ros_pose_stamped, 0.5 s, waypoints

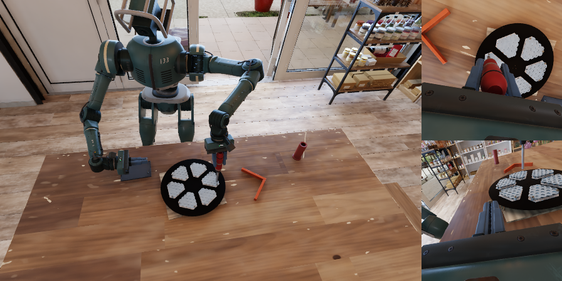R 473 -13 100, -23 96 -13, 97 23 0, 2. L 546 335 212, 25 7 -97, 28 -96 0, 30. Base. Camera 1100 282 983, -66 1 -75, -2 100 4
right_pose: {position: {x: 0.4725, y: -0.0130, z: 0.1001}, orientation: {x: -0.466, y: -0.589, z: -0.407, w: 0.520}}
right_gripper: {position: 0.0015}
left_pose: {position: {x: 0.5456, y: 0.3353, z: 0.2120}, orientation: {x: -0.982, y: -0.141, z: -0.128, w: 0.018}}
left_gripper: {position: 0.0295}
base: {forward: 0.0000, left: 0.0000, turn_left: 0.000}

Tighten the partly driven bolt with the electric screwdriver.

right_pose: {position: {x: 0.4727, y: -0.0133, z: 0.0993}, orientation: {x: -0.466, y: -0.589, z: -0.407, w: 0.520}}
right_gripper: {position: 0.0000}
left_pose: {position: {x: 0.4985, y: 0.3187, z: 0.2148}, orientation: {x: -0.983, y: -0.125, z: -0.131, w: 0.016}}
left_gripper: {position: 0.0000}
base: {forward: 0.0000, left: -0.0001, turn_left: 0.000}
